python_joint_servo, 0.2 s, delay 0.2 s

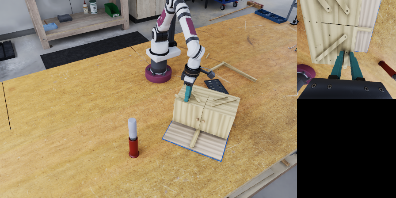R joints 14 29 92 -20 70 114, 414 -105 175, -1 -1 -100, 56 -83 0, 20. Camera 1007 -669 880, -64 38 -67, 50 86 1
arm.servo_j([0.241, 0.512, 1.602, -0.350, 1.214, 1.983])
arm.gripper.move(0.020)

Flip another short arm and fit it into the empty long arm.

arm.servo_j([0.211, 0.554, 1.540, -0.512, 1.370, 2.009])
